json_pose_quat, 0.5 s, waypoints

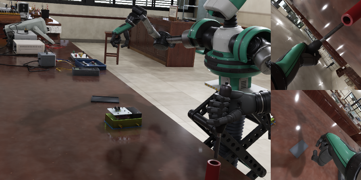R 517 -298 278, 0 0 -100, 100 0 0, 5, tips 18 32 107, 18 62 108, 7 43 75, -10 40 66, -21 39 59. L 586 677 249, 93 34 -10, -33 93 16, 0, tips 35 -64 103, 20 -39 66, 5 -38 67, -9 -33 62, -22 -32 59. Base. Camera 1106 1400 540, -37 -89 -26, -93 36 8
{"right": {"position": [0.517, -0.298, 0.278], "rotation": [0.002, -0.708, -0.706, 0.002], "gripper": 0.005, "thumb": [0.018, 0.032, 0.107], "index": [0.018, 0.062, 0.108], "middle": [0.007, 0.043, 0.075], "ring": [-0.010, 0.040, 0.066], "little": [-0.021, 0.039, 0.059]}, "left": {"position": [0.586, 0.677, 0.249], "rotation": [0.648, -0.072, 0.740, 0.169], "gripper": 0.000, "thumb": [0.035, -0.064, 0.103], "index": [0.020, -0.039, 0.066], "middle": [0.005, -0.038, 0.067], "ring": [-0.009, -0.033, 0.062], "little": [-0.022, -0.032, 0.059]}, "base": [0.000, 0.000, 0.000]}

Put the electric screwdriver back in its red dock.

{"right": {"gripper": 0.006, "thumb": [0.017, 0.032, 0.107], "ring": [-0.010, 0.041, 0.065]}, "left": {"position": [0.584, 0.677, 0.194], "rotation": [0.644, -0.073, 0.742, 0.168], "thumb": [0.034, -0.065, 0.102], "index": [0.020, -0.045, 0.057], "middle": [0.005, -0.045, 0.059], "ring": [-0.011, -0.041, 0.055], "little": [-0.023, -0.041, 0.047]}}
